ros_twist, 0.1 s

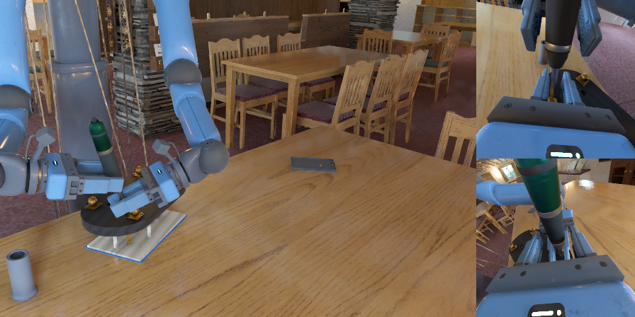R 526 -143 208, 10 97 -22, 99 -13 -11, 56. L 516 -135 136, -21 -91 -37, -98 20 6, 25. Base. Camera 1291 -403 573, -74 55 -38, 58 81 3

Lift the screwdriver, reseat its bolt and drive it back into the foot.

right_twist: {linear: {x: 0.007, y: 0.007, z: -0.010}, angular: {x: 0.00, y: 0.00, z: 0.00}}
right_gripper: {position: 0.046}
left_twist: {linear: {x: 0.000, y: 0.000, z: 0.000}, angular: {x: 0.00, y: 0.00, z: 0.00}}
left_gripper: {position: 0.025}
cmd_vel: {linear: {x: 0.000, y: 0.000}, angular: {z: 0.00}}
